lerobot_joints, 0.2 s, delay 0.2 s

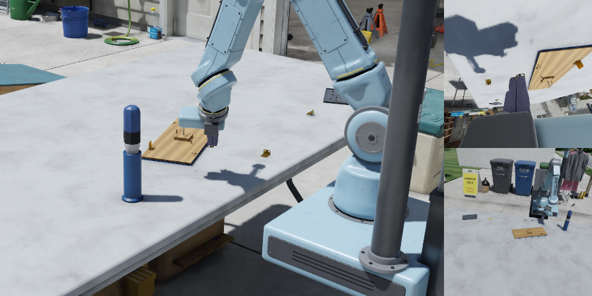R joints -14 28 0 134 -78 29 -49, 461 16 83, 25 -35 -90, 84 54 2, 0. Torso joints 458. Base. Camera -468 1252 680, 55 -75 -37, -80 -60 4
{"j1.pos": -13.6, "j2.pos": 27.6, "j3.pos": -0.4, "j4.pos": 133.6, "j5.pos": -78.4, "j6.pos": 28.7, "j7.pos": -49.1, "grip.pos": 0, "t1.pos": 457.5, "forward.pos": 0.0, "left.pos": 0.0, "turn_left.pos": 0.0}

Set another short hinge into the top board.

{"j1.pos": 11.4, "j2.pos": 30.0, "j3.pos": 17.6, "j4.pos": 124.5, "j5.pos": -44.1, "j6.pos": 29.2, "j7.pos": -90.2, "grip.pos": 0, "t1.pos": 457.3, "forward.pos": 0.1, "left.pos": -0.1, "turn_left.pos": 0.0}
